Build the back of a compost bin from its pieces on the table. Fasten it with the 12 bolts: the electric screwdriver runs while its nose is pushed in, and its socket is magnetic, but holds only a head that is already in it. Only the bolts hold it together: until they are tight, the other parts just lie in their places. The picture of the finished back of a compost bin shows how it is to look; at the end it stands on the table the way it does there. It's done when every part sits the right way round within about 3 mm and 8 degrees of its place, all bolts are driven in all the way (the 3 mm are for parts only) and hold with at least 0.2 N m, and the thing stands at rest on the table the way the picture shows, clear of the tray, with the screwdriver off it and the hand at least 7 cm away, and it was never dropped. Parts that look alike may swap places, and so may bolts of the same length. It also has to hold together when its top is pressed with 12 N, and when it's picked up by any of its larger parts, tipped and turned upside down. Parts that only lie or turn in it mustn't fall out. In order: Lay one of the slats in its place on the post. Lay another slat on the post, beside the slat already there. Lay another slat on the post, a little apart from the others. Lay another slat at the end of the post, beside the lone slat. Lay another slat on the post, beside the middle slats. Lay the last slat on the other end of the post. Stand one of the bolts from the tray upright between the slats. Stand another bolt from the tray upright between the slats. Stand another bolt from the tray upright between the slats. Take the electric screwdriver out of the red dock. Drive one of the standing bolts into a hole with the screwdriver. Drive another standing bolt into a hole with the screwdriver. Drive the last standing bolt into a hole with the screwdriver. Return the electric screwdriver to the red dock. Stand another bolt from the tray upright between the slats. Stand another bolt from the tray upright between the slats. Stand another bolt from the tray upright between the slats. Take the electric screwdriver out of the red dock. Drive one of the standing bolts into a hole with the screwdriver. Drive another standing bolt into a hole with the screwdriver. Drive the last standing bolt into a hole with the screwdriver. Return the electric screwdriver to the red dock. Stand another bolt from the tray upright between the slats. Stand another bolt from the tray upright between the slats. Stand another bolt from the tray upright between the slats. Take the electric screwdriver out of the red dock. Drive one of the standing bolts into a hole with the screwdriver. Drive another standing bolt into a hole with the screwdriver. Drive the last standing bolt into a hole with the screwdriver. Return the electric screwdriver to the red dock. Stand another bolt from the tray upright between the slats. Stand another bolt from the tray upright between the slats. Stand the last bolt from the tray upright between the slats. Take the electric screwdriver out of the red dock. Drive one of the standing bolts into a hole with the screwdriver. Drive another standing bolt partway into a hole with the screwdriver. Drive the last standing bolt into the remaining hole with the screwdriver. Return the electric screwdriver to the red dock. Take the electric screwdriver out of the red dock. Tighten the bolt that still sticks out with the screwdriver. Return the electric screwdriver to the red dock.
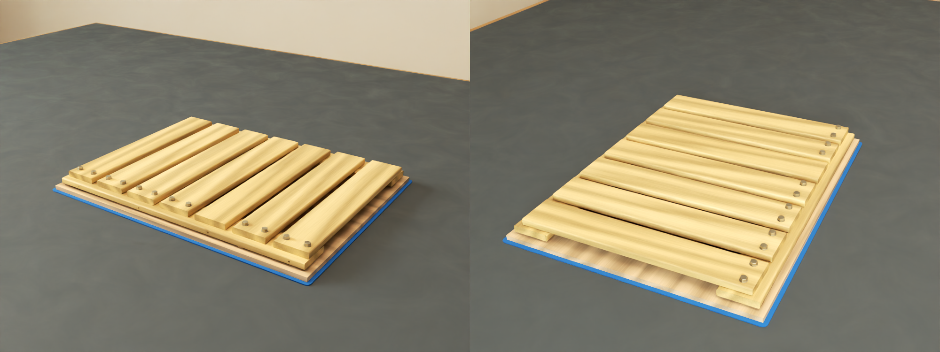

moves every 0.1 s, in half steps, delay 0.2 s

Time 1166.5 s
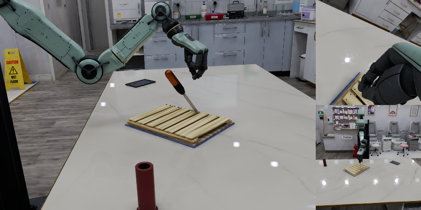C519 R530569545500600502587501452000t518556646i530562650m504557647r487549570e431560546

Rt504528485i494482492m499488493r500501498
Rt501521490i495486494m498492496r500501500
Rt501518491i495487494m498493496
Rt501519491i495485494r500500502
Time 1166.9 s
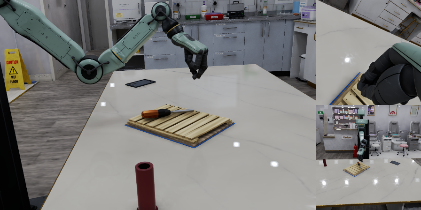C519 R530569545500600502587501452000t522557646i532563651m509557647r487551568e431560546

Rt503523488i495484493m499491494
Rt503525487i495482492m499489494
Rt504526486m500489494
Rt504530483i492481491m500487493r500500499
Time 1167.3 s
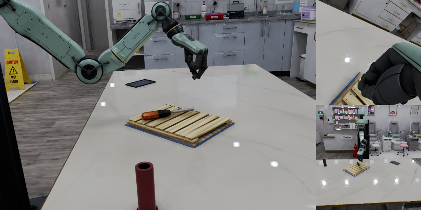C519 R530569545500600502587501452000t520558646i532562650m506557647r487551570e431560546

Rt503525487i492485493m500490494
Rt504519489
Rt502511494i495491495m500499499
Rt503514492i496487494m500499500
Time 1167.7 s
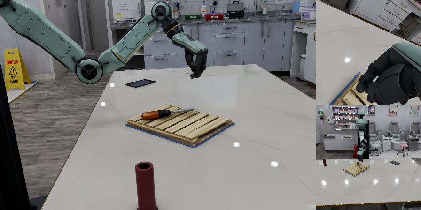C519 R530569545500600502587501452000t520567642i531558649m507550643r487551569e431560546

Rt504516491i496486493m500498500
Rt504519488i495484492m500496498
Rt504517490i495485493m500497499r500501499
Rt504518490
Rt506519488i497483492m500497499
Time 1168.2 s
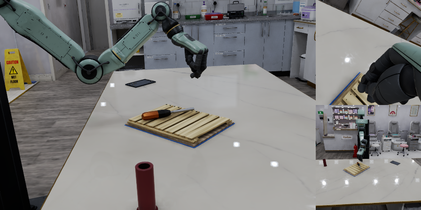C519 R530569545500600502587501452000t518567642i529559649m506549641r487551569e431560546

hold
hold
hold
Rt505519489i496484492
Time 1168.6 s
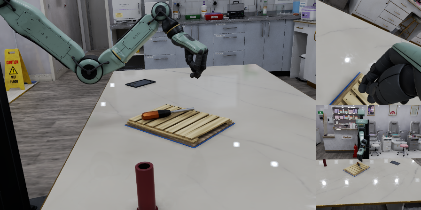C519 R530569545500600502587501452000t519568642i529559649m507549642r487552568e431560546

hold
Rt504516490i495486493m500498499
Rt502511494i494491496m500499500
Rt503513493i495489495m500498500r500499501
Rt507519489i498483492m500497500r499500500
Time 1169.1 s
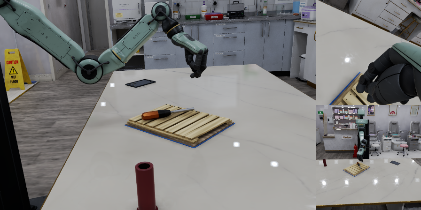C519 R530569545500600502587501452000t518568641i529558648m506549642r487552568e431560546

Rt505516490i497485492m500498499
Rt504511494i497488495m500501501
Rt505514492i498486494m500499500r500500501
Rt507519488i499483492m500497499r501500500
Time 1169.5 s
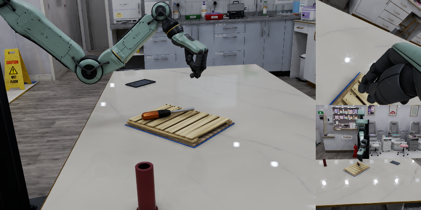C519 R530569545500600502587501452000t517568642i527559648m506548641r486552568e431560546

Rt505514492i496487494m500499500
Rt503510494i495490495m500500501
Rt505515491i497486493m500498500
Rt506518489i497484492m500498499
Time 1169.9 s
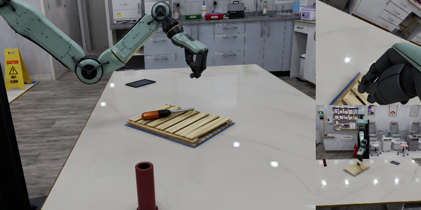C519 R530569545500600502587501452000t518568641i528558649m506548642r487552568e431560546

Rt506516490i497485493
hold
Rt502511493i495491495m500499500
Rt501510494i494492496m500499500
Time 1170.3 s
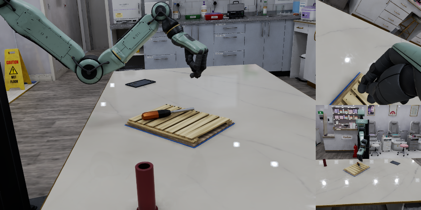C519 R530569545500600502587501452000t522569641i533555648m507549642r487552568e431560546

Rt502512494r500499501
Rt503516491i494488494m500497498
Rt503513492i495488494m500498499
Rt503510494i497489495m500500501
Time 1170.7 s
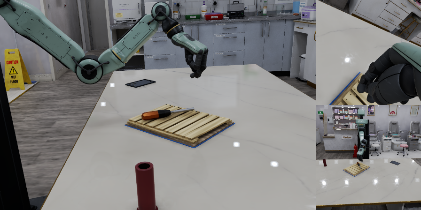C519 R530569545500600502587501452000t521569641i531558648m507549643r487551569e431560546

Rt507518489i497484492m500497499r500501499
Rt504515491i496487494m500498499
Rt503512493i495490495m500499499
Rt502509495i495492497m501500500
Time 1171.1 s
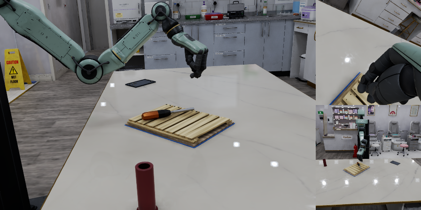C519 R530569545500600502587501452000t521569641i532556647m507549643r487551568e431560546

Rt503512493i496489495m500499499r500499501
Rm500499500
Rt501504498i496491496m500502502
Rt502509494i495490495m500500501
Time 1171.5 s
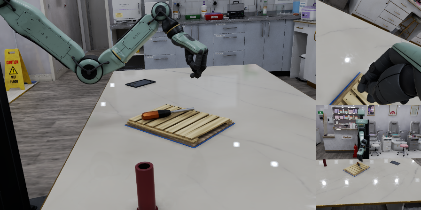C519 R530569545500600502587501452000t521569641i532558649m507549642r487551569e431560546

Rt502509495
hold
Rt504515491i495487494m500498498
Rt504514492i495488494m500498499
Rt504514492
Rt506518489i497484492m500497499r500501499
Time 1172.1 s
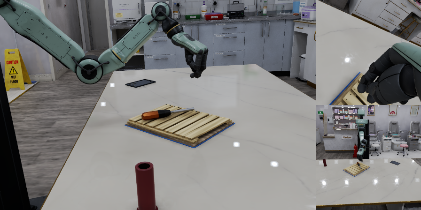C519 R530569545500600502587501452000t519569641i529558648m506549642r487551569e431560546

hold
hold
Rt505514492i497487494m500499500
Rt504512493i497488495
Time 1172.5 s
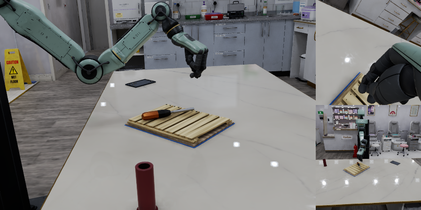C519 R530569545500600502587501452000t519569641i530558648m506548642r487552568e431560546

Rt503510494i496489495m501500500
Rt502507496i495492497m500501501r500499501
Rt501504498i496493497m500502501
Rt500500501i496494497m500504503r500499502
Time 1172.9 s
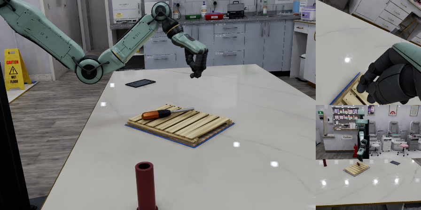C519 R530569545500600502587501452000t522569641i532558648m507549643r487552568e431560546

Rt502506497i496491495m500502501
Rt502504498i497492496m501503502
Rt502503498r500500501
Rt502505497i497491496m500501501
Rt501504498i496492497m500502502
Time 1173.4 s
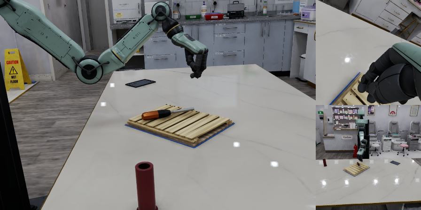C519 R530569545500600502587501452000t520569641i531558648m507550643r487551570e431560546

Rt502506497i496491497m500501501
Rt503508496i496490496m500500501
Rt502502499i497492497m501503502
Rt502499500i498494497m501505503
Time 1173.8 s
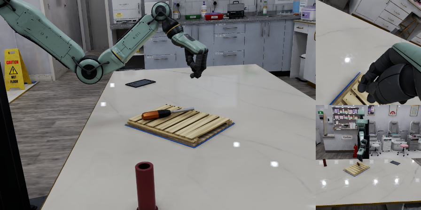C519 R530569545500600502587501452000t520569642i531559649m507549643r487551571e431560546

Rt501497501m501506503r500499501
Rt501499501m501505503
Rt502507496i496490496m500501501
Rt502508496r500501499
Rt501501499i497493497m500503502
Rt502502499i497492497
Rt502503499r500500501
Rt502507497i496490496m500501501r500499500
Rt502502499i497492496m501503502
Rt501497501i497495497m501505503r500500501
Rr500500501
